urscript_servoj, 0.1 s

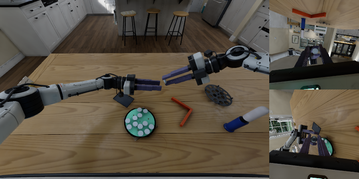R joints 90 62 -101 95 -40 49 28, 507 -156 188, 14 80 -59, -27 -54 -80, 26. L joints 65 22 -95 68 2 47 79, 495 -119 163, -6 -100 -2, 96 -6 -28, 40. Torso joints 342. Base. Head 0 50. Camera 147 0 547, 64 0 -77, 0 -100 0
servoj([1.5630, 1.0790, -1.7659, 1.6555, -0.6920, 0.8512, 0.4898]) # right
rq_move(204) # right
servoj([1.1422, 0.3834, -1.6512, 1.1799, 0.0363, 0.8207, 1.3721]) # left
rq_move(176) # left
set_torso([0.342])
set_base([0.000, 0.000, 0.0000])
set_head([-0.0005, 0.8733])

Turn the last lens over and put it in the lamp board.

servoj([1.5623, 1.0793, -1.7656, 1.6549, -0.6912, 0.8515, 0.4886]) # right
rq_move(210) # right
servoj([1.1705, 0.3665, -1.6671, 1.1656, 0.0262, 0.8277, 1.3982]) # left
rq_move(170) # left
set_base([0.000, 0.000, -0.0002])
